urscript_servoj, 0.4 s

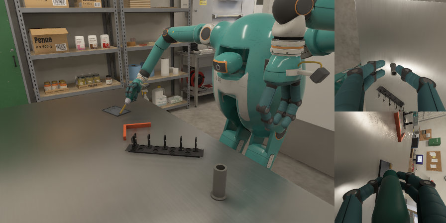R joints 26 93 -81 71 39 62 36, 367 -556 823, 72 56 -42, 33 26 91, 26, tips 0 -23 145, 12 21 146, -12 20 146. L joints 69 93 -47 100 -80 97 26, 425 433 1041, 0 0 -100, 100 0 0, 22, tips 0 20 145, 12 -19 147, -12 -18 146. Torso joints 474. Base. Camera 883 732 1259, -48 -80 -36, -85 52 -2
servoj([0.4623, 1.6283, -1.4182, 1.2430, 0.6846, 1.0798, 0.6220]) # right
rq_move(202) # right
set_thumb([0.000, -0.023, 0.145]) # right
set_index([0.012, 0.021, 0.146]) # right
set_middle([-0.012, 0.020, 0.146]) # right
servoj([1.2077, 1.6235, -0.8193, 1.7371, -1.3891, 1.6855, 0.4575]) # left
rq_move(211) # left
set_thumb([0.000, 0.020, 0.145]) # left
set_index([0.012, -0.019, 0.147]) # left
set_middle([-0.012, -0.018, 0.146]) # left
set_torso([0.474])
set_base([0.000, 0.000, 0.0000])

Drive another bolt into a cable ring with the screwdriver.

servoj([0.4749, 1.6264, -1.4124, 1.2601, 0.6796, 1.0507, 0.6236]) # right
rq_move(232) # right
set_thumb([0.000, 0.005, 0.132]) # right
set_index([0.012, -0.002, 0.137]) # right
set_middle([-0.012, 0.000, 0.138]) # right
servoj([1.2071, 1.6243, -0.8195, 1.7371, -1.3888, 1.6846, 0.4568]) # left
set_thumb([0.000, 0.019, 0.145]) # left
set_middle([-0.012, -0.019, 0.146]) # left
